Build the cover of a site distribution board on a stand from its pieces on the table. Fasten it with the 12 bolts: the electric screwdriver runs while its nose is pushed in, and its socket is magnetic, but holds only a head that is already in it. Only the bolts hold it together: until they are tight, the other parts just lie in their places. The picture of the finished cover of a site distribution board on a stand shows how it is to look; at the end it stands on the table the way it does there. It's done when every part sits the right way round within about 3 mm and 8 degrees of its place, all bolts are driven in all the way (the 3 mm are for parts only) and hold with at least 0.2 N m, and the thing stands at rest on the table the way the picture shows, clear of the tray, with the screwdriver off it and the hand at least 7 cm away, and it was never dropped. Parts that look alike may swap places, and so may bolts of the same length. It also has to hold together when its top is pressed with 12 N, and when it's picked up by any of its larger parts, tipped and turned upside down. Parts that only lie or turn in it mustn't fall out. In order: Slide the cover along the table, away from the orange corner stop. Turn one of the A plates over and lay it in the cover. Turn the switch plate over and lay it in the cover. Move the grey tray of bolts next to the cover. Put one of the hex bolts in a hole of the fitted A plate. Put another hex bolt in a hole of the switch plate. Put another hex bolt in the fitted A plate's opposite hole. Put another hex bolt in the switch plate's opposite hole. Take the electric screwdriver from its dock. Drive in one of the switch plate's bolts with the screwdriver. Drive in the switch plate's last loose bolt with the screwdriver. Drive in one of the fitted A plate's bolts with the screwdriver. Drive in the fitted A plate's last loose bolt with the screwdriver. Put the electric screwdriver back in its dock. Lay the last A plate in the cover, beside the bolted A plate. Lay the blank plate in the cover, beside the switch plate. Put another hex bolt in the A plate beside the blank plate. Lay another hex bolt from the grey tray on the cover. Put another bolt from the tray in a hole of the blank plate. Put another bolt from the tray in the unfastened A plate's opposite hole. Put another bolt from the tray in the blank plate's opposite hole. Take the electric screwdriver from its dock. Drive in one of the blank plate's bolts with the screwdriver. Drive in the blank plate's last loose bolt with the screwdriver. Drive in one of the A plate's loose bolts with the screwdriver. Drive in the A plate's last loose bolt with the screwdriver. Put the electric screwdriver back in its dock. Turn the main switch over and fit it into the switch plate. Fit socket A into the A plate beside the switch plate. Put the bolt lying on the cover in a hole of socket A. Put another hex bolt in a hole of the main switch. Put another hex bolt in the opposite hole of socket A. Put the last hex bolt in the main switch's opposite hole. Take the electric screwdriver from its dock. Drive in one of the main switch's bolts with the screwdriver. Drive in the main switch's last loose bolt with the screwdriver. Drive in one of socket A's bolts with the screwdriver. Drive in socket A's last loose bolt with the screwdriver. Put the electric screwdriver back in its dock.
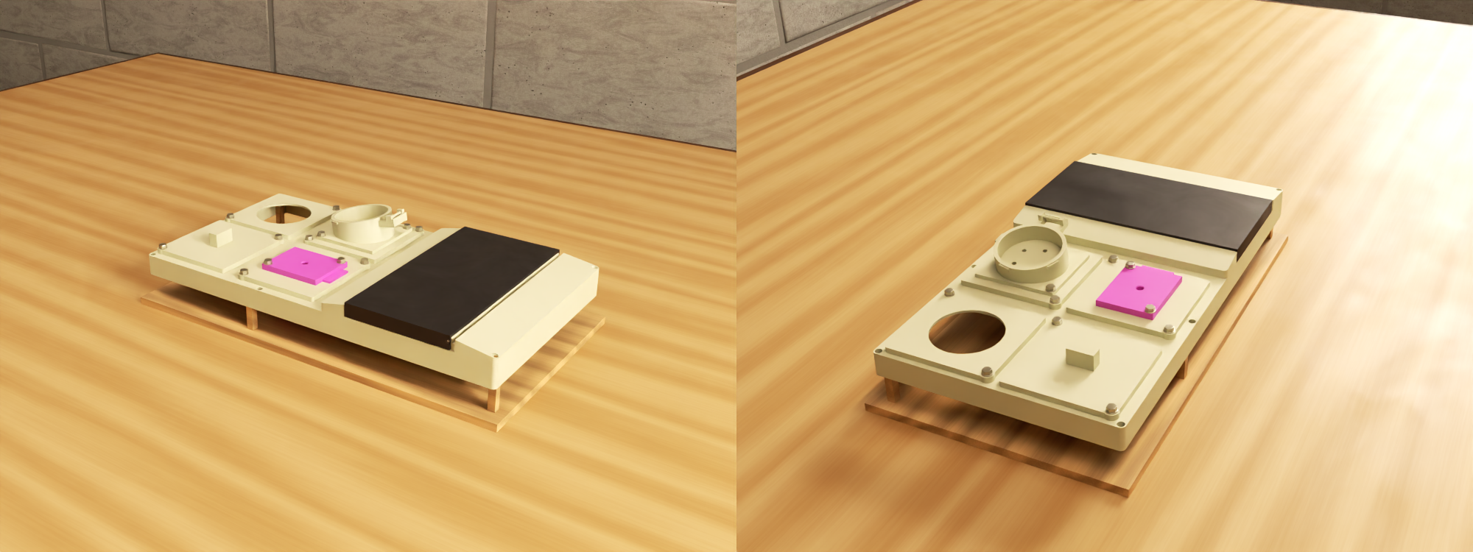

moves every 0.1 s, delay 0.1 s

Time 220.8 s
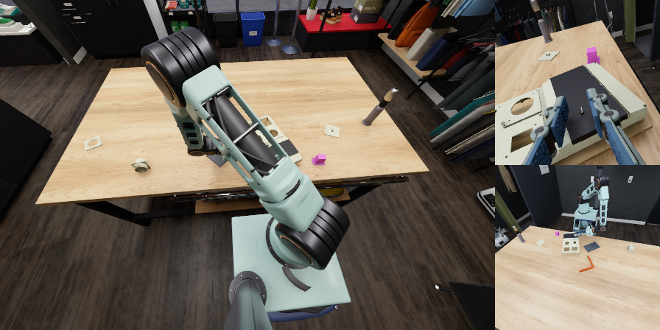C560 R520646352593532519520501402031e474541316

R500500500501499494504
hold
R500500499500500500500
hold
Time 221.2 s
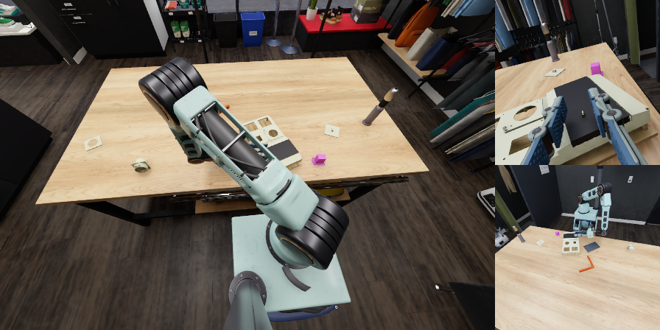C560 R519645352596519520520501402034e469549316

R500500500500500500497
hold
hold
hold
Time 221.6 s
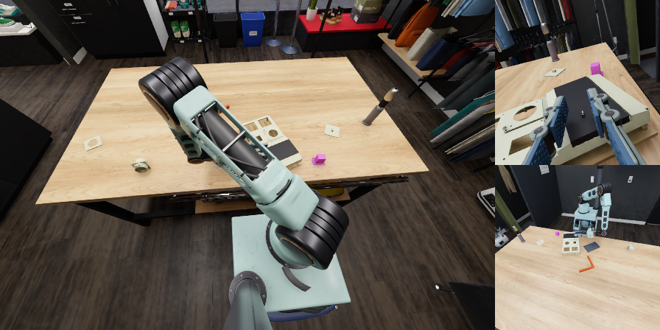C560 R519645352596519520520501402032e469549316

hold
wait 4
R500501500500500500490
R500502499
R500504499500500500485
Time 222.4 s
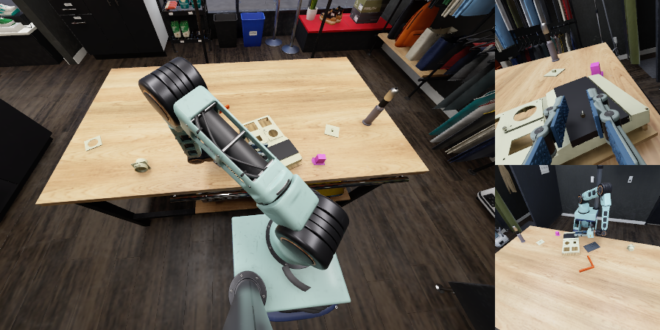C560 R519646352596519520520501402027e468549316

R500504499
R500504499
R500504499
R499504500
